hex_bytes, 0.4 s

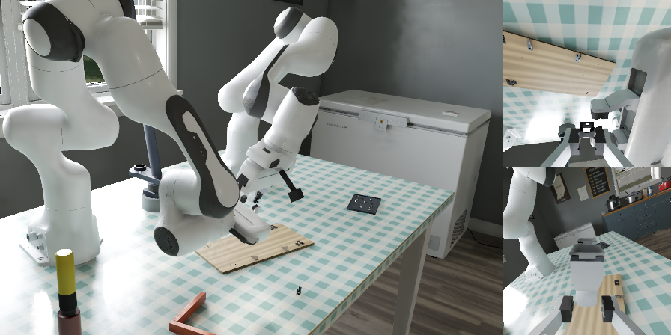R 17 469 1131, 59 1 80, 75 35 -56, 31. L 35 448 1142, -35 93 12, -56 -10 -82, 15. Camera 635, 2 31 95, 100 -5 0

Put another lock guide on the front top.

9218535558008008009DF800800800800800800DF7
